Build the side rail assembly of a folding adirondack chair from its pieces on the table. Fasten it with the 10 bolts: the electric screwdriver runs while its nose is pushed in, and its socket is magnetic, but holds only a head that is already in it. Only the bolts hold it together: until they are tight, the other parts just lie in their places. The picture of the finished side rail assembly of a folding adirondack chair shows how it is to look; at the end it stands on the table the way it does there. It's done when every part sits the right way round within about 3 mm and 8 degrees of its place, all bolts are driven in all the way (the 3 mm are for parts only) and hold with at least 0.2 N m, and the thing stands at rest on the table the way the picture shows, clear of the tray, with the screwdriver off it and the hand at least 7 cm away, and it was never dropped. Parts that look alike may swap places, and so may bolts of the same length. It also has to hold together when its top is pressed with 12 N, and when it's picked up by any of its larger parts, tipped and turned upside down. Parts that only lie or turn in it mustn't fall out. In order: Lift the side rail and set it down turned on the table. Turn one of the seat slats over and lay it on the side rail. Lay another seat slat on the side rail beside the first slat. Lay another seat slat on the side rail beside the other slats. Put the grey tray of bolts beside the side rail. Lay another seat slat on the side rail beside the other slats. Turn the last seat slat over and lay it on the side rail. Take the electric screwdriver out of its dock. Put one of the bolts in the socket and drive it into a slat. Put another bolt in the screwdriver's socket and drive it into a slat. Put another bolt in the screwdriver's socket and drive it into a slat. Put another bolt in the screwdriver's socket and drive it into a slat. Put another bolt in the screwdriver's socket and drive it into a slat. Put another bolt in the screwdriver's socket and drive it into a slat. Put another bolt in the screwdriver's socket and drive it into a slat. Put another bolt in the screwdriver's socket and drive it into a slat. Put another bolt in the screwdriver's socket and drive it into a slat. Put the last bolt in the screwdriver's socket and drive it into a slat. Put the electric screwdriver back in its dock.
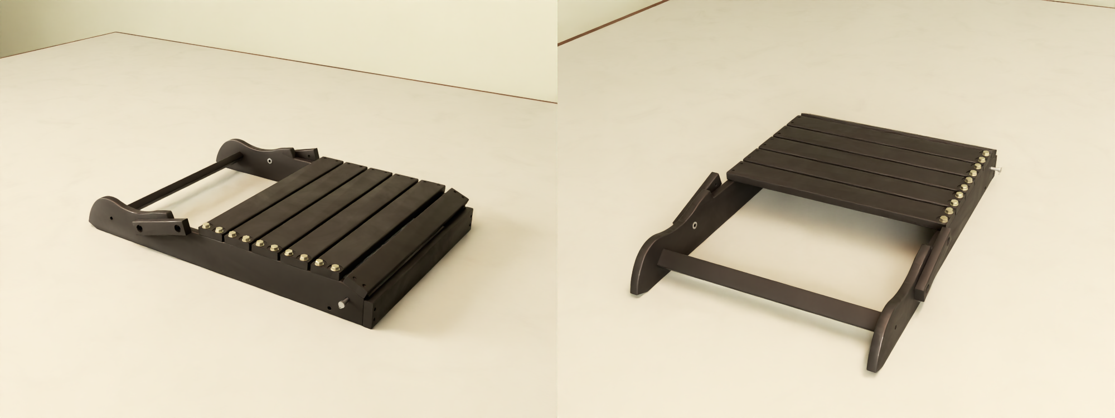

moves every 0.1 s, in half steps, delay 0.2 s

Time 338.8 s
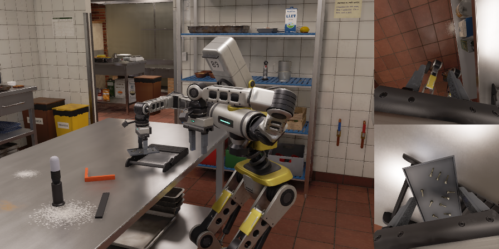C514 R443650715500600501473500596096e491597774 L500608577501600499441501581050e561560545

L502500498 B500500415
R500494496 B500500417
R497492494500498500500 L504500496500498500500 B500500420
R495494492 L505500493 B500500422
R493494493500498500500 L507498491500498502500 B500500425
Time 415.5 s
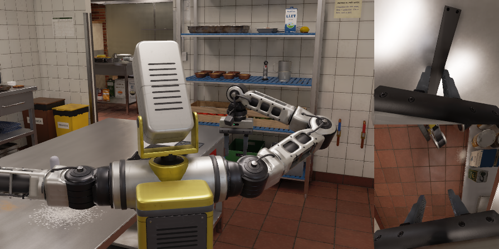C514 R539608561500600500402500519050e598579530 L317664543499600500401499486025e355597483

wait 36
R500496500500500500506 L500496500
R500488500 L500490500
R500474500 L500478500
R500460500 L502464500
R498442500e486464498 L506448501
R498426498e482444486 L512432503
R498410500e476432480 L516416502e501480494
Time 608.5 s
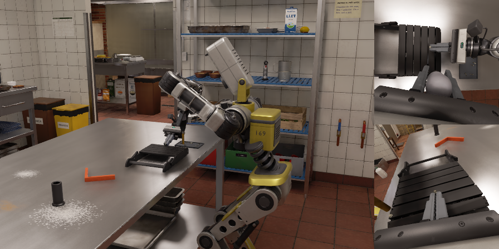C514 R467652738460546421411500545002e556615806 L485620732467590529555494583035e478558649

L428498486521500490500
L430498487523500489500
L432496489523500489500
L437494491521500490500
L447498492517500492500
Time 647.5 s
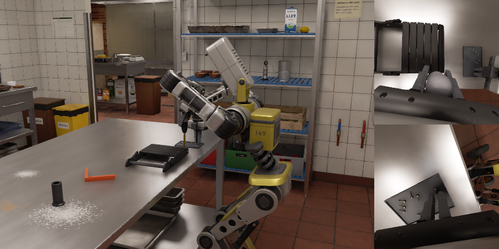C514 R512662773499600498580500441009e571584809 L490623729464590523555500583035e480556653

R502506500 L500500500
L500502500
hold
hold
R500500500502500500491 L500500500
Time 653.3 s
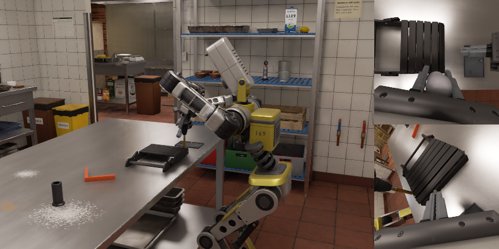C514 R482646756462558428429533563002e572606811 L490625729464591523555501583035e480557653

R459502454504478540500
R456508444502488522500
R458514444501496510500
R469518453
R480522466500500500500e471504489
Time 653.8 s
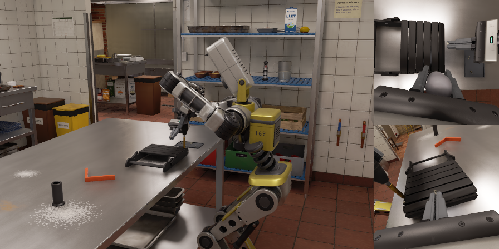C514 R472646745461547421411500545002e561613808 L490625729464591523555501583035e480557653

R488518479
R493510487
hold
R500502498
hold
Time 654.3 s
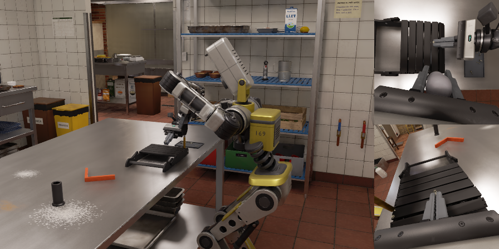C514 R467651738460547421411500545002e556614806 L490625729464591523555501583035e480557653

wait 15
L500502500
L500504500
L500508500
L500510500
hold
hold
hold
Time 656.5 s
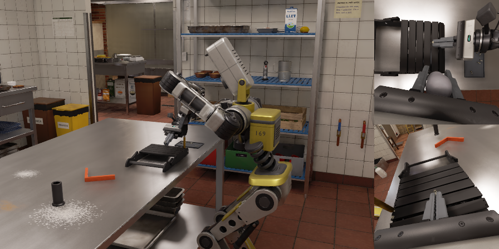C514 R467651738460547421411500545002e556614806 L490626729464590523555501583035e480557654

hold
hold
L500508500e486520503
L500510500
hold
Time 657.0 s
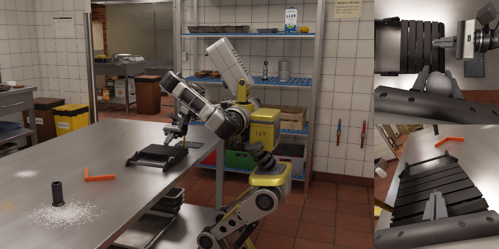C514 R467651738460547421411500545002e556614806 L490626729464590523555501583035e479558654

L500510500
hold
R500504502 L500512500
R500506502
R498508502
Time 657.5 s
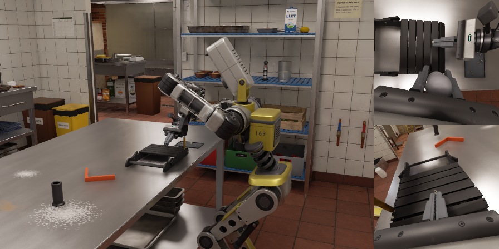C514 R467651738460547421411500545002e556614806 L490626729464590523555501583035e478559654

R498508502 L500512500
R498506500
R500506500 L500514500
R500508502
hold
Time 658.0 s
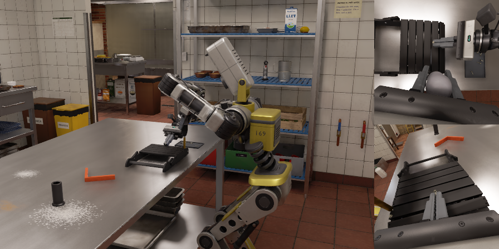C514 R467652738460547421411500545002e556615806 L490627729464590523555501583035e478559654

hold
hold
hold
hold
hold
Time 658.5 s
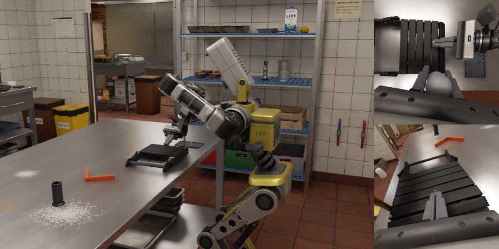C514 R467652738460546421411500545002e556616806 L490627729464590523555501583035e478559654

hold
hold
hold
hold
L498512502
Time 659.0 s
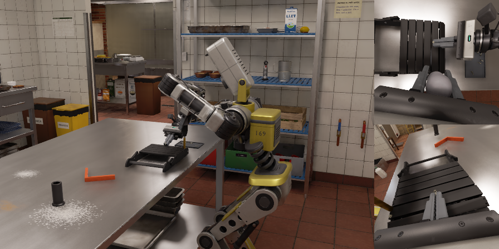C514 R467652738460546421411500545002e556616806 L490627729464590523555501583035e478559654

hold
L500512500
hold
hold
hold
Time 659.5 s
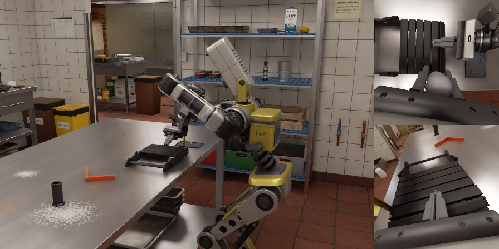C514 R467652738460546421411500545002e556616806 L490627729464590523555501583035e478559654

hold
L500512500
hold
L500512502
hold
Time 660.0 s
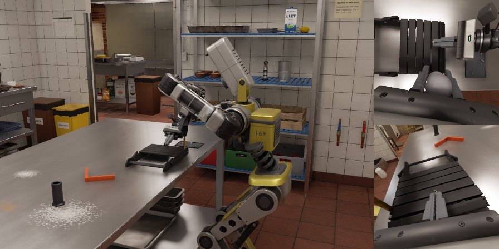C514 R467652738460546421411500545002e556616806 L490627729464590523555501583035e478559654

hold
L498512500
hold
hold
hold
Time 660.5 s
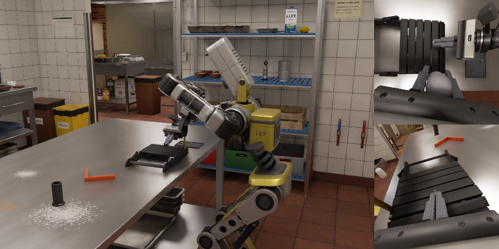C514 R467652738460546421411500545002e556616806 L490627729464590523555501583035e478560654

L500512500
hold
L500514502
hold
hold
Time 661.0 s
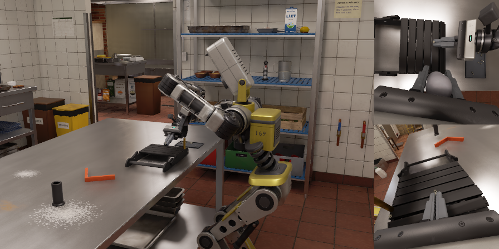C514 R467652738460546421411500545002e556616806 L490628729464590523555501584035e478560654

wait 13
L500512500
L500510500
L500506502
L500500502
L500492502
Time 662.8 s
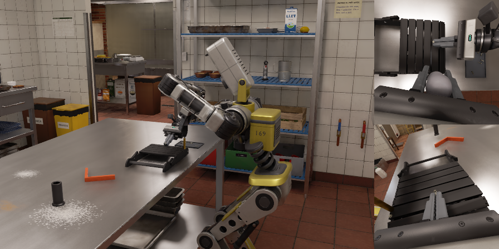C514 R467652738460546421411500545002e556616806 L490628729464590523555501583035e478560654

L498484502
L494476501504500498500
L486466499506500497500
L472472499510500495500
L460476498513500493500
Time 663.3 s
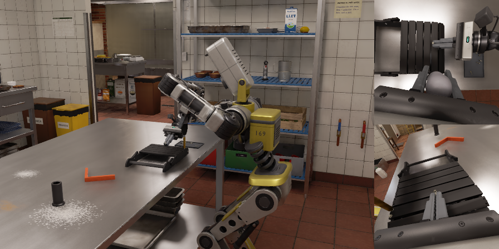C514 R467652738460546421411500545002e556616806 L489623729465590524555499583035e478559651

L445486498517500492500
L437492497519500490500
L433496493521500490500e477534438
L431498493523500489500
L433498495523500489500
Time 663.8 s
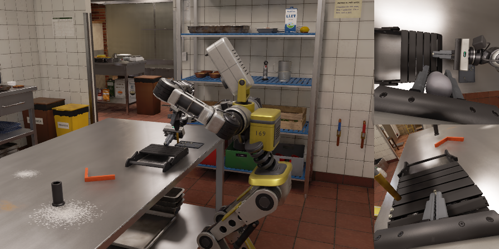C514 R467652738460546421411500545002e556615806 L476619729472589537555483582035e472566637

L437498497521500490500
L449498497517500492500
L464502498513500495500
L478502500508500497500
L488502501504500498500
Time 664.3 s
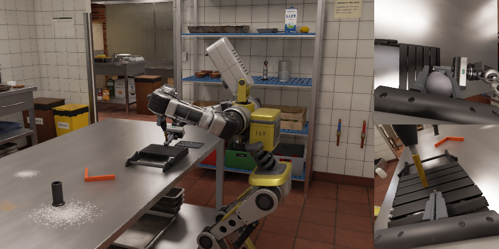C514 R467652738460546421411500545002e556615806 L460619728480582553552464577035e468575626

L496502502
hold
L500500500
hold
hold
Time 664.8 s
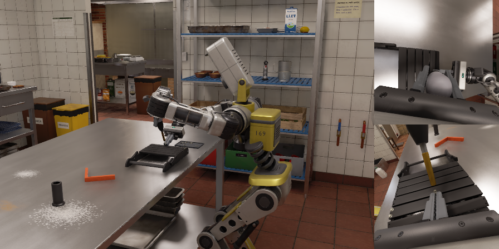C514 R467652738460546421411500545002e556615806 L458620728481581555552461576035e468577626

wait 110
L500500500
L502502502
L502506504
L503510506
L503512508
L503510508
L502508504
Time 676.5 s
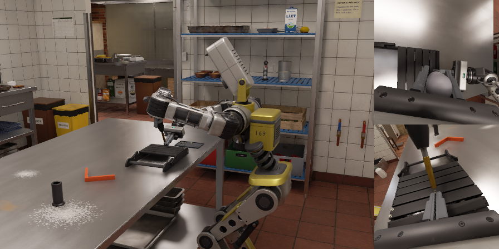C514 R467652738460546421411500545002e556615806 L459622729481581555552461576035e467577627

L500504502
L500506502
L500508502
L500510504
L500510504
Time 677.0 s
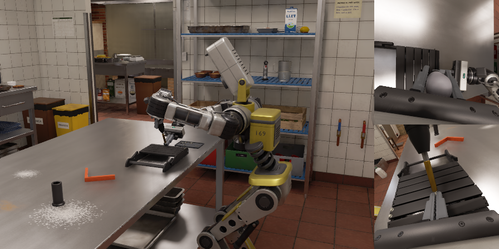C514 R467652738460546421411500545002e556615806 L459623730481581555552461576035e467578627

L500510504e500496504
L500512504
L500510504
L500510504
L500510504
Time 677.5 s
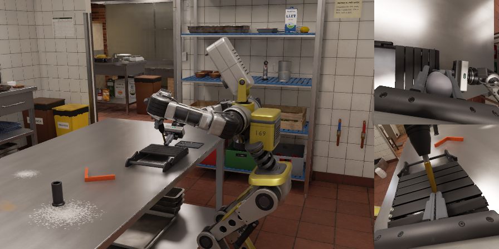C514 R467652738460546421411500545002e556615806 L459624730481581555552461576035e467577628

hold
hold
L500504502
L500502500
L500500500
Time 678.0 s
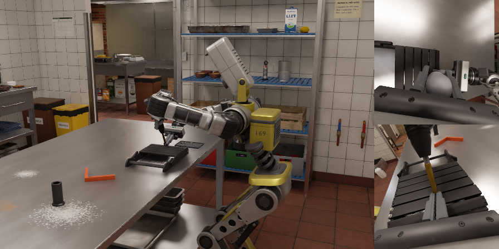C514 R467652738460546421411500545002e556615806 L459624730481581555552461576035e467577628

hold
L500502500
hold
hold
hold
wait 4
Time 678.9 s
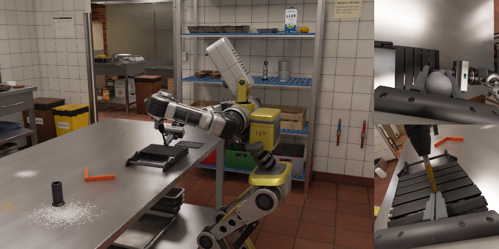C514 R467652738460546421411500545001e556615806 L459624730481581555552461576035e467577627

hold
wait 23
R500508498500500498514
R500508498500500498511
hold
hold
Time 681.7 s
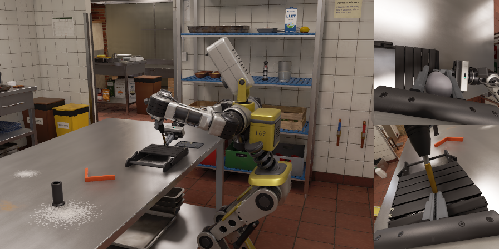C514 R467652738460546421411500545016e556615806 L459624730481581555552461576035e467577628

hold
hold
R502508500502500498507
R502506502
R505502506 L500496500
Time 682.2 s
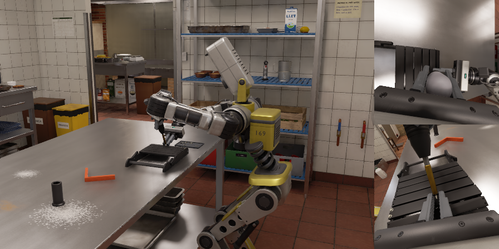C514 R467652738460546421411500545013e556615806 L459624730481581555552461576035e467577628

R509494511
R514486521 L502494498
R520478532 L508492495498500502500
R527478541502502498497 L517492494492500505500
R535480547503506490506 L534492494487500505500
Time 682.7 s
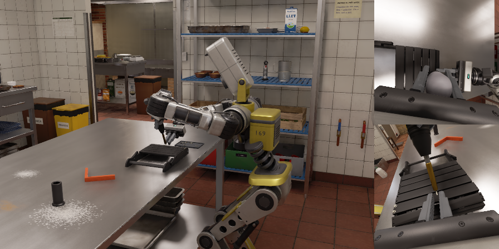C514 R470650743460547421411500545013e560614807 L460623730480581555552461576035e467577627

R537484546506514477514 L548492495483500508500
R537492542512524459500 L562492493479500510500
R534498539516532444490 L568492493475500513500
R532504535521542435500 L572490492475500513500e528446553
R532508535523550433500 L570492493477500512500
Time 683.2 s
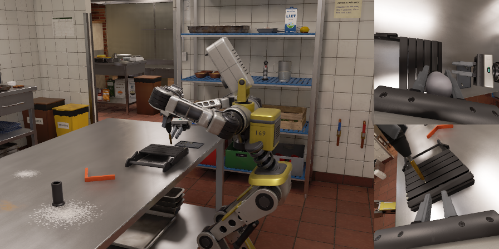C514 R479646754463564432423520560023e569604811 L473622728473588540555480581035e471568636

R532508535525556437500 L563494491479500510500
R530510535530562442500 L551498492483500508500
R528512535533566450500e476444486 L534500494488500505500
R528512537536568456500 L518502498492500503500
R530512535536568458500 L508502499
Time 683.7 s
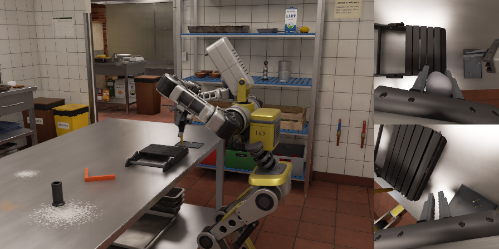C514 R487649764480592467480529594010e565589809 L487621726465590525556499583035e477558647

R529516531532562464500
R525522524527550471500 L500500500
R518526516518534480500
R509528509509518489500 L500500500
R504524504504506496500
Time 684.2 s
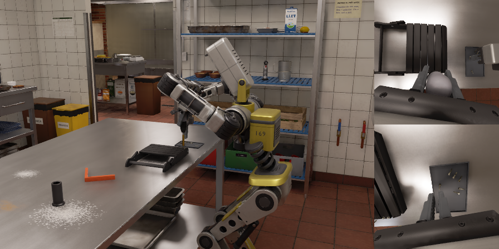C514 R494654771500600498533502594010e557582805 L488621726464590523556500583035e478558649

R502516502
R500506500
hold
hold
hold
hold
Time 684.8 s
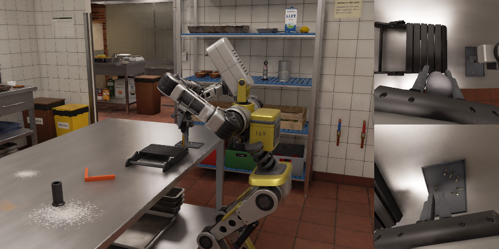C514 R495657772502600499535500594010e555583804 L488621726464590523556500583035e478558649

hold
hold
hold
hold
hold
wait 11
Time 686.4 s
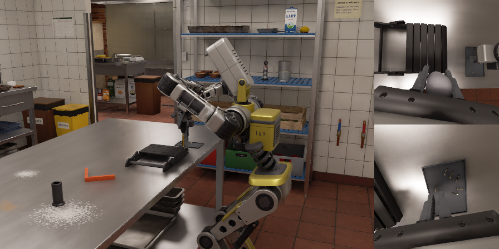C514 R495657772502600499535500594010e555583804 L488621726464590523556500583035e478558649

hold
hold
hold
hold
hold
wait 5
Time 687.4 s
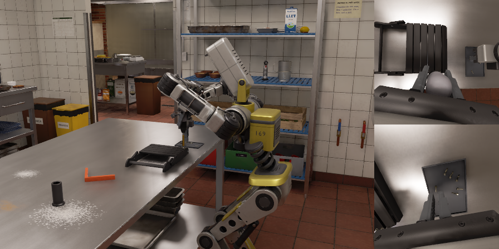C514 R495657772502600499535500594010e555583804 L488621726464590523556500583035e478558649

hold
hold
hold
hold
hold
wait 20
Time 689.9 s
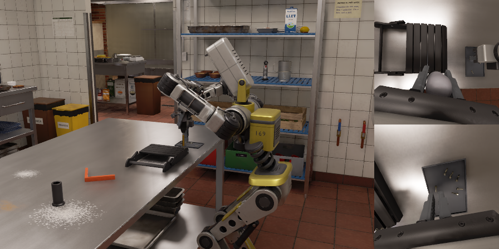C514 R495657771502600499535500594010e555583804 L488621726464590523556500583035e478558649

hold
hold
hold
hold
hold
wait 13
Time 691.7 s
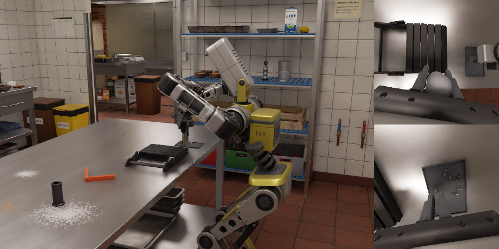C514 R495657772502600499535500594010e555583804 L488621726464590523556500583035e478558649

hold
hold
hold
hold
hold
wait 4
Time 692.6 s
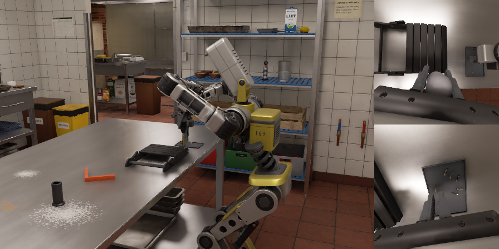C514 R495657772502600499535500594010e555583804 L488621726464590523556500583035e478558649

hold
hold
hold
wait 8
R500502500 L500500500
R500506500 L500502500
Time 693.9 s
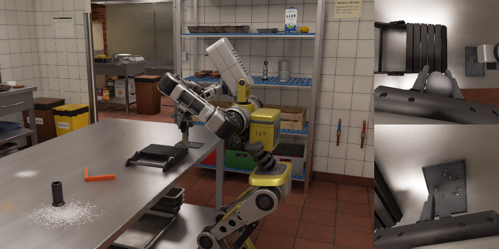C514 R495657771502600499535500594010e555583804 L488621726464590523556500583035e478558649

R502512498 L500504500
R502518498 L500506500
R502522498 L500506500
R502524500 L500504500
R500520502 L500502500
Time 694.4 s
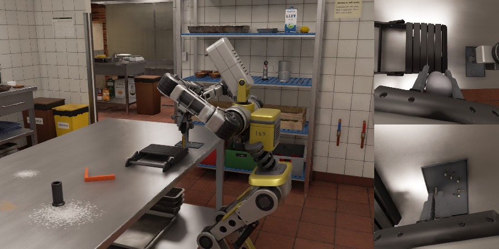C514 R495661771502600499535500594010e555585805 L488623726464590523556500583035e478559649

R500512500 L500502500
R500506500 L500502498
R500504498
L500504498
hold
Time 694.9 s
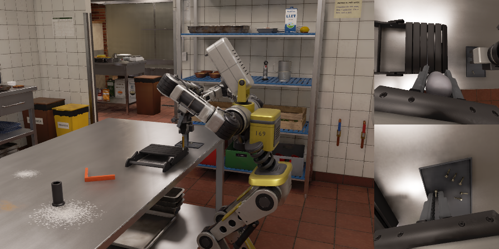C514 R495664771502600499535500594010e554586805 L488623726464590524556500583035e477559649

R500502500500500500490
hold
hold
hold
hold
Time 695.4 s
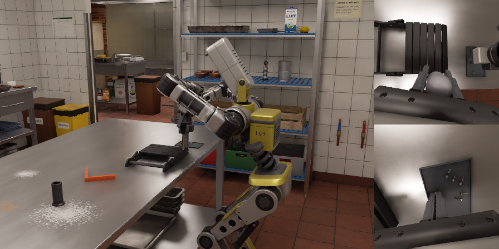C514 R495664771501600500535500594002e554586805 L488623726464590524556500583035e477559649

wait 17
L502502498
hold
L504502500
hold
L500496504
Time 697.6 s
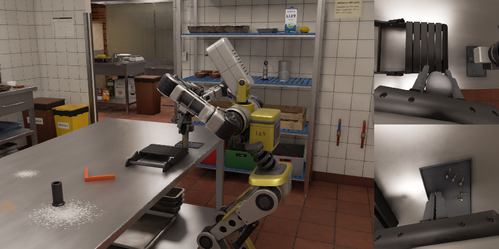C514 R495664771502600500535500594002e554586805 L489624726464590523556500583035e477559649

L496498504
L496498502
L496498498
L498498496
L500498496
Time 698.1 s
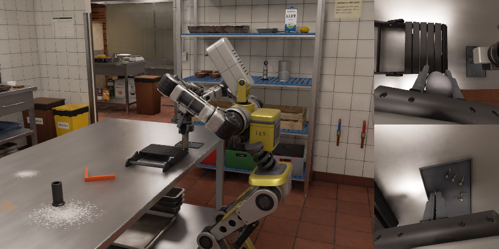C514 R495664771502600499535500594002e554586805 L488624726464591523556500583035e477559649

L504498496
L504498498
L502500502
L500500504
L500500504
